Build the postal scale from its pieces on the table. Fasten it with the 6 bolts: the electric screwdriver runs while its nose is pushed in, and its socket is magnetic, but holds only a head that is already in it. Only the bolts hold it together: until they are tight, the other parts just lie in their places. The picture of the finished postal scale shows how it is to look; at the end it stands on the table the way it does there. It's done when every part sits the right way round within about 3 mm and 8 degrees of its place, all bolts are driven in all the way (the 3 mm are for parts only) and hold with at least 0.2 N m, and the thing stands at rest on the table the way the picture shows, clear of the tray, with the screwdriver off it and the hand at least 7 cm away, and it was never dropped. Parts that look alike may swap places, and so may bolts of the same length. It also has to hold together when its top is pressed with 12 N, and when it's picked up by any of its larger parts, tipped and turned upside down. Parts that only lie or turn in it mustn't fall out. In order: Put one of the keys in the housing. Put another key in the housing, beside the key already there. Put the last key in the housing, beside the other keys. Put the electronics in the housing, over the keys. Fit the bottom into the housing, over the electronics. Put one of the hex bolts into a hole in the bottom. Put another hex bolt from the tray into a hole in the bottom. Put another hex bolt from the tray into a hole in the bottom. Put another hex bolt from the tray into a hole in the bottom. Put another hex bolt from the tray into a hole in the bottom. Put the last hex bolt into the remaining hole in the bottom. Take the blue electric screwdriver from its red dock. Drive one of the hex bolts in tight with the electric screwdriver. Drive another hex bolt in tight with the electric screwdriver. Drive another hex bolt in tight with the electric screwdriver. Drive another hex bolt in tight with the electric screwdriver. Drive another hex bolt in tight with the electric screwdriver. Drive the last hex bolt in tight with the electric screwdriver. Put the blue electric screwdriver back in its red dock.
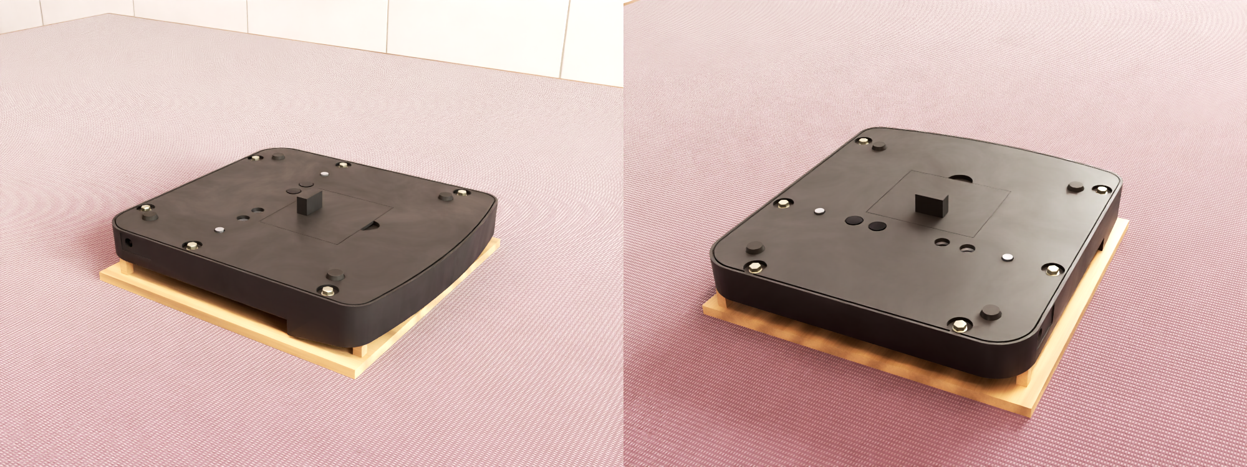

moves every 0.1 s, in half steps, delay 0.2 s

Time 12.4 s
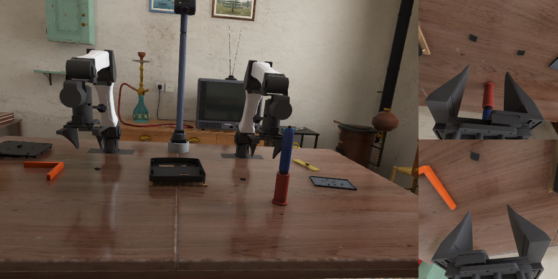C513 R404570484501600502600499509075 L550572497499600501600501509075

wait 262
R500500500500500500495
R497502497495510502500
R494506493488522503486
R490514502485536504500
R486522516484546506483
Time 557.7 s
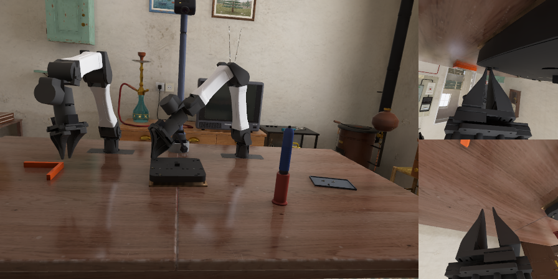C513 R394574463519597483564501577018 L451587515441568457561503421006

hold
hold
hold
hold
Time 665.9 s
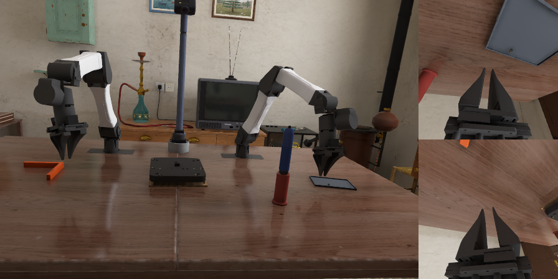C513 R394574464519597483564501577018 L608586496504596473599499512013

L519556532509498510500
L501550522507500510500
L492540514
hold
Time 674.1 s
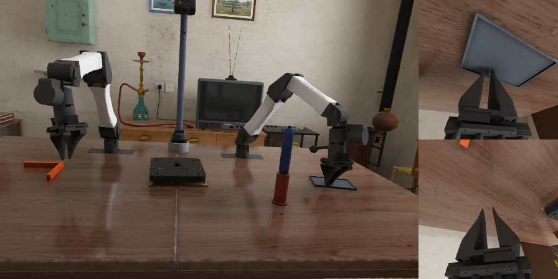C513 R394574464519597483564501577018 L613596502502599485598500517010

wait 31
L499490497498504499500
L502474496496516498500
L501466498496532500500
L502480505498550504500
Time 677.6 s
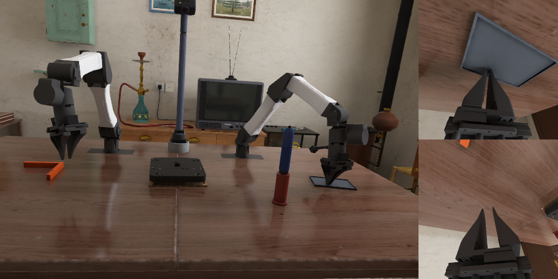C513 R394574464519597483564501577018 L613596502502599485598500517006

L505492509499566508500
L505498509499578508500
L505500509499586508500
L506502507499590508500
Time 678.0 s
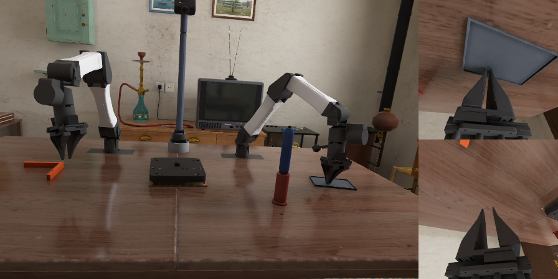C513 R394574464519597483564501577018 L613595503498599485600502498006

L506502507499594508500
L507504505498594510500
L507506505498592510500
L507510503499582508500
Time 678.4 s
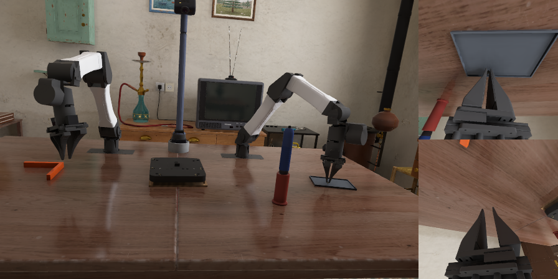C513 R394574464519597483564501577018 L614594504490599487592504461006

L507514503497570507500
L503522503499554508500
L500528504499538506500
L498530505501524507500
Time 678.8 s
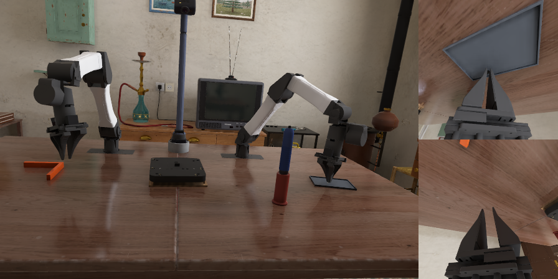C513 R394574464519597483564501577018 L615594504484598491570505429006

L497528507
L494526508
L494526508
hold
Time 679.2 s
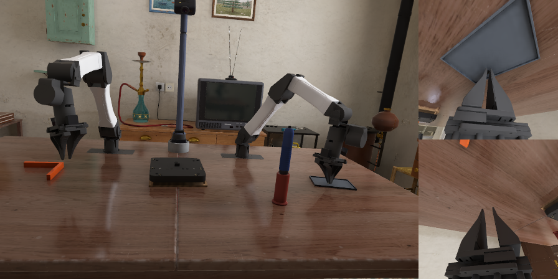C513 R394574464519597483564501577018 L615595504483598492563505423006

hold
hold
hold
hold
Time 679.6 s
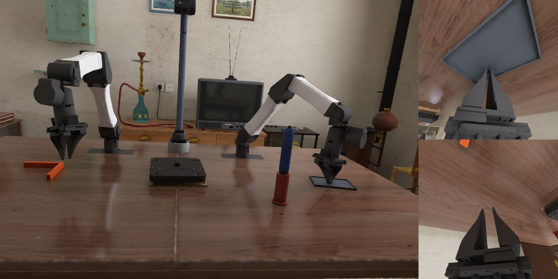C513 R394574464519597483564501577018 L615595504483598493562505422006

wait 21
L496516505
L499504502501500503500
L501496498498500499507
L501494498
hold
hold
hold
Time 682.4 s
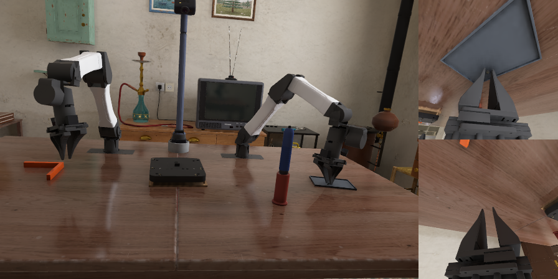C513 R394574464519597483564501577018 L615595504483598493562505422013

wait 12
L500488500498498499500
L500472500498494499500
L498458504499486497500
L500450509499472497500
L504446511500458496500
L505448513502442496500
L505462519505428498500
L496494529514416504500
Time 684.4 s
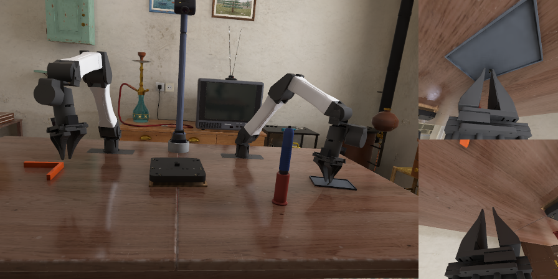C513 R394574464519597483564501577018 L614593506483598493569507428013

L488516536520408509500
L485520535522402510500
L483522529522400510500
L482522525522398510500
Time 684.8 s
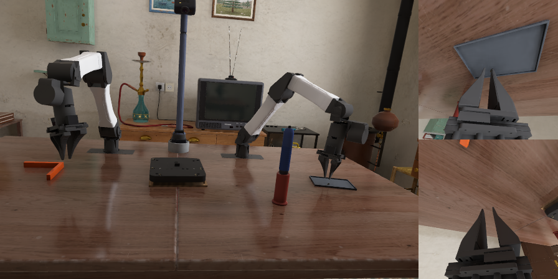C513 R394574464519597483564501577018 L613591509484598492589511456013

L482518521521396507500
L485514515519396506500
L487512510519396506500
L486512507519396506500
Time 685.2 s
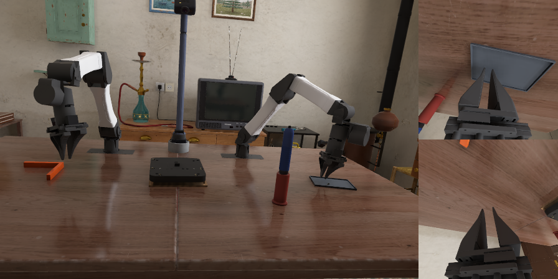C513 R394574464519597483564501577018 L611592512483598493599517498013

L486514502519396506500
L487514499518396508500
L489516495518396508500
L492516494518396508500
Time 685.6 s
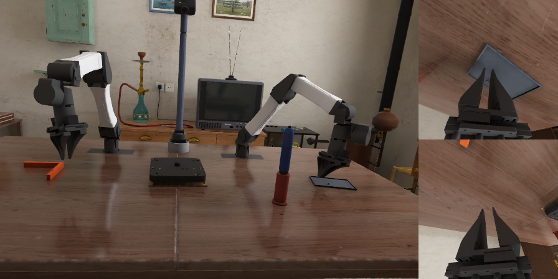C513 R394574464519597483564501577018 L609592512484598492589518542013

L493518490519398511500
L496520489519398511500
L498520486519398511500
L503520484519396511500
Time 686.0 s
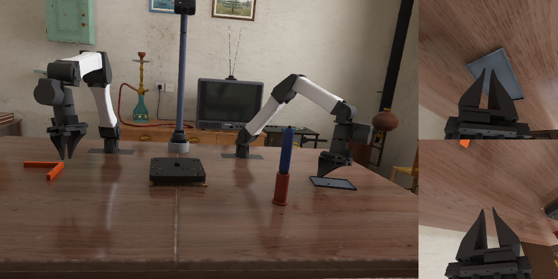C513 R394574464519597483564501577018 L608591511485598491562516577013

L508518482518396508500
L513520481518396508500
L516522483517396510500
L520524485517396510500
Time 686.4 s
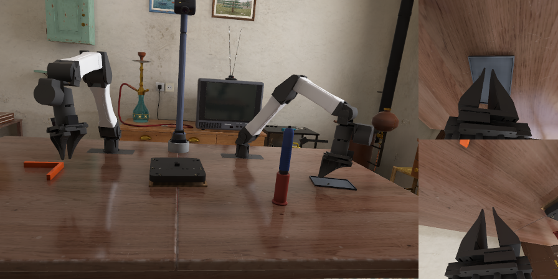C513 R394574464519597483564501577018 L608592508486599490522513597013

L524524486517396510500
L525524487517400510500
L529524489516408509500
L529522493514420508500
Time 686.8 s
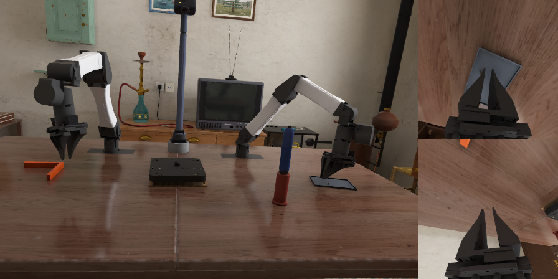C513 R394574464519597483564501577018 L610592506487599490478507597013

L528524497512434507500
L522524501510450507500
L515524505510464507500
hold
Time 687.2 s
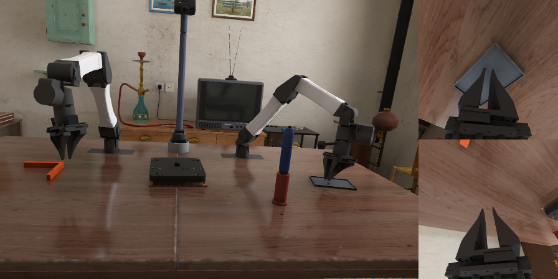C513 R394574464519597483564501577018 L614592504487599489446502584013

hold
hold
hold
hold
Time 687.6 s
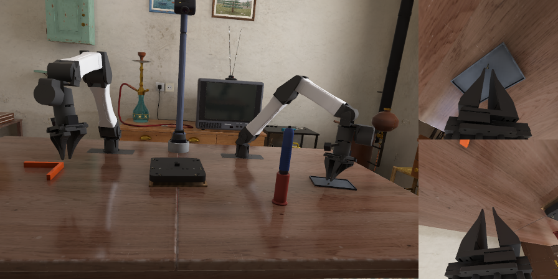C513 R394574464519597483564501577018 L615593504487599490438500578013

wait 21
L501516507505500502500
L496516505508508501500
L495516502510512502500
L498520499513514501500
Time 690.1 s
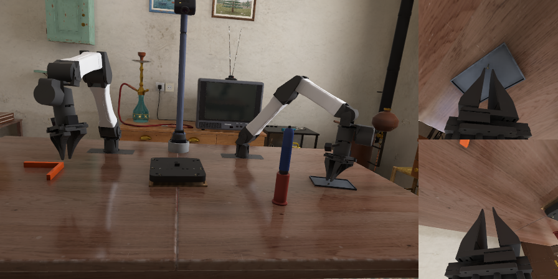C513 R394574464519597483564501577018 L615594504487599491438499578013

L501520498
L500520496511506500500
L496520498511504500500
L498518499510502502500
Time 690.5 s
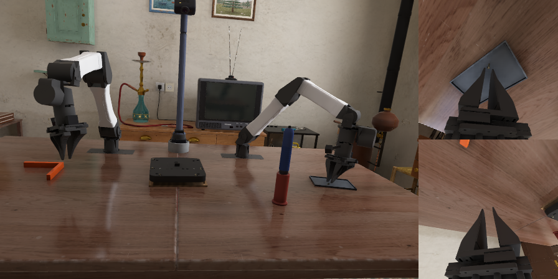C513 R394574464519597483564501577018 L615595503487599494441497580013

L500516500
L501514498508500501500
L501514498
hold
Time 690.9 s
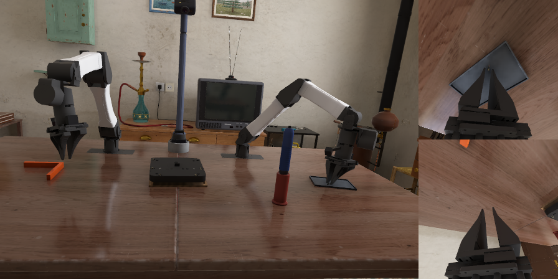C513 R394574464519597483564501577018 L615596503486599497441495581013

hold
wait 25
L500506496502500501500
L502498496498500499497
L503496497
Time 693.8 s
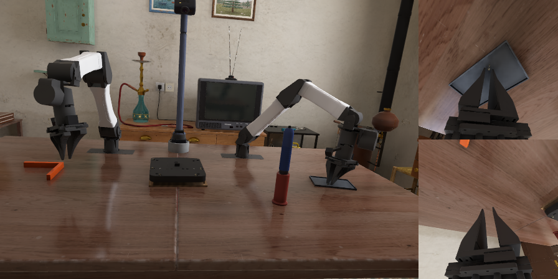C513 R394574464519597483564501577018 L615596503486599498441494581013

L504496495498500499497
hold
hold
hold
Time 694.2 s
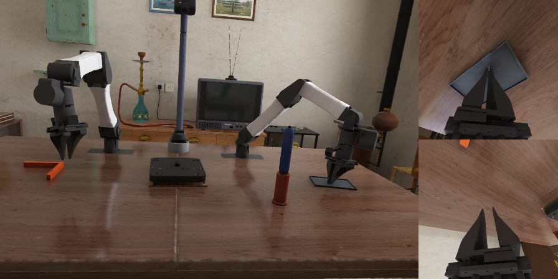C513 R394574464519597483564501577018 L615596503486599497441494581006

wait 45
L502496496
hold
hold
hold
hold
hold
hold
hold
hold
hold
hold
hold
hold
L502494496
L497474497496502498500
L493454495494506499500
L489436486490514498500
L484422473484524493500
L467420457476538489500
L444424444472552485500
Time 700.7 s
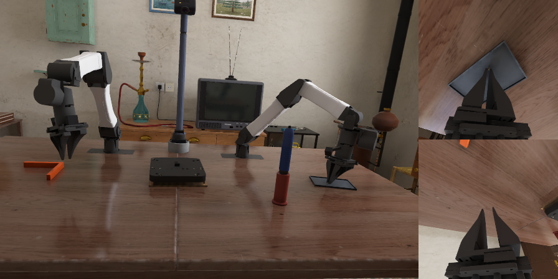C513 R394574464519597483564501577018 L615594503485599498443493582006

L415432436467568485500
L393444435466578487500
L379456442466584487500
L375466447466586487500
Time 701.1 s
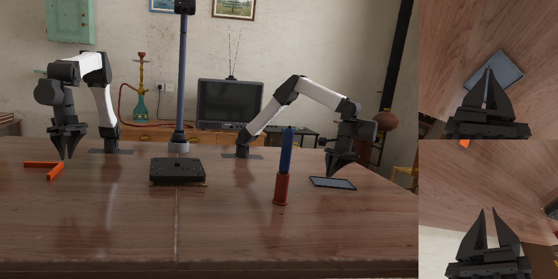C513 R394574464519597483564501577018 L607585497490599490462505592006

L374470453464588486500
L374470458464588486500
L376470463463588486500
L377472467461588485500
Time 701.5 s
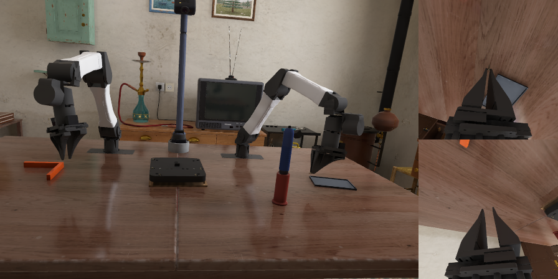C513 R394574464519597483564501577018 L588582490488598483500517598006

L377474476460588487500
L377474483460588487500
L380476490460588487500
L382478496457586488500
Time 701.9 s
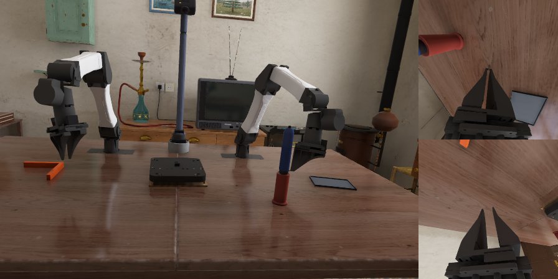C513 R394574464519597483564501577018 L569580487484595475540530587006

L385480504457586488500
L388484507457586488500
L390484511457586490500
L391486513455586489500
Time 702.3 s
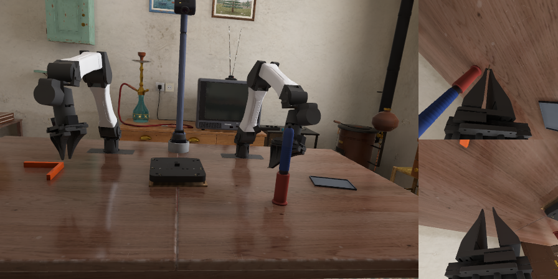C513 R394574464519597483564501577018 L551579488477592468571538559006

L391488519454586491500
L393488525454586491500
L394488527451586492500
L397492531451584492500
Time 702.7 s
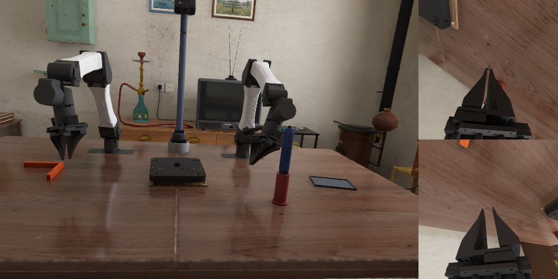C513 R394574464519597483564501577018 L535578492467588464589541520006

L400492534450584493500
L401494537450584493500
L404492539450584495500
L407492542447582496500
